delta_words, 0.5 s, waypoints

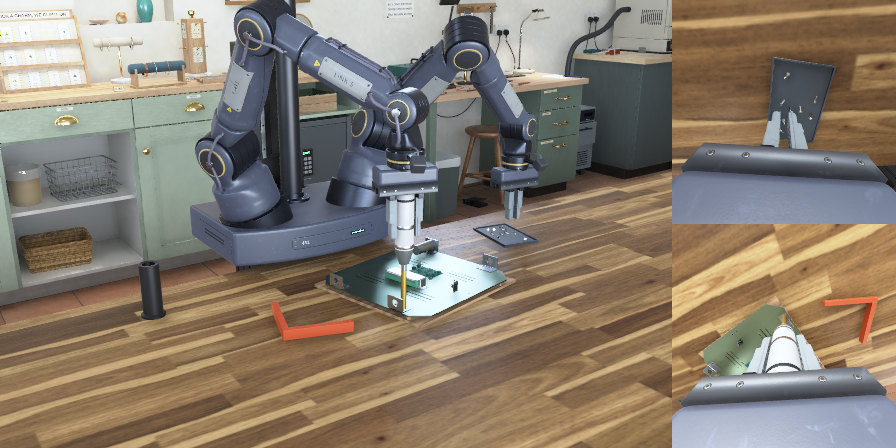R 117 435 1301, 0 100 0, -97 0 -25, 35. L 432 559 1783, 0 100 0, -92 0 -40, 10. Base. Camera 614, -1 31 95, 100 2 0

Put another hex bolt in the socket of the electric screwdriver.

R down 1 tipaway 0 close 35 L right 21 down 24 near 40 cw 11 B500500500
